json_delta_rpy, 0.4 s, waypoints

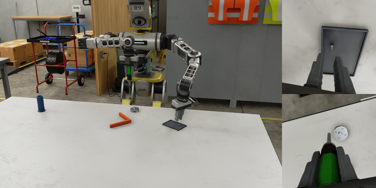R 353 -7 226, 1 0 -100, 2 100 0, 27. L 539 321 43, -14 -15 -98, 76 -66 0, 17. Base. Camera 2005 431 697, -92 -20 -33, -21 98 -1

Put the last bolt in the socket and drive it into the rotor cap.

{"right": {"position": {"x": -0.1, "y": 0.1, "z": 0.7}, "grip": 0.00}, "left": {"position": {"x": 2.8, "y": -2.2, "z": -25.7}, "rotation": {"roll": 0.0, "pitch": 0.1, "yaw": 13.7}, "grip": 0.09}, "base": {"forward": 0.1, "left": 0.0, "turn_left": 0.0}}
